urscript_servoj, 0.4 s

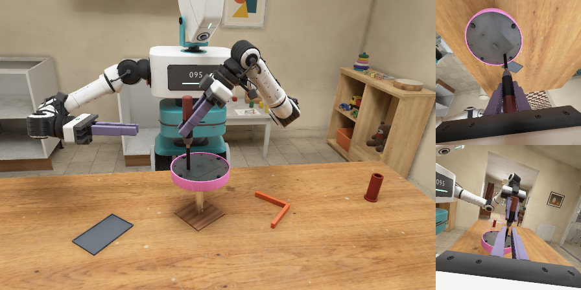R joints 17 64 -9 101 -30 66 -81, 442 -208 308, 17 99 -1, 98 -17 10, 15. L joints 76 9 -40 85 84 -100 -21, 477 -68 320, 0 -62 -79, 100 -1 0, 27. Torso joints 315. Base. Camera 1258 -123 655, -88 17 -44, 17 98 4
servoj([0.2881, 1.1089, -0.1574, 1.7649, -0.5222, 1.1604, -1.4160]) # right
rq_move(225) # right
servoj([1.3301, 0.1484, -0.7031, 1.4904, 1.4628, -1.7382, -0.3697]) # left
rq_move(201) # left
set_torso([0.315])
set_base([0.000, 0.000, 0.0000])

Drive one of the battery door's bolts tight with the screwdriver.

servoj([0.2868, 1.1090, -0.1566, 1.7656, -0.5217, 1.1599, -1.4167]) # right
servoj([1.3310, 0.1479, -0.7023, 1.4864, 1.4637, -1.7384, -0.3719]) # left
rq_move(218) # left
